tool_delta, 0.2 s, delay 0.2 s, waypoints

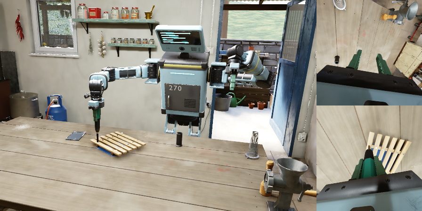R -370 494 1471, 0 100 0, 29 0 96, 29. L 422 250 1359, -10 91 -41, -22 -42 -88, 44. Base. Camera 691, 1 26 97, 100 -3 0

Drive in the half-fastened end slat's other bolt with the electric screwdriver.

R499500501500500500471 L500500500500500500500 B500501500
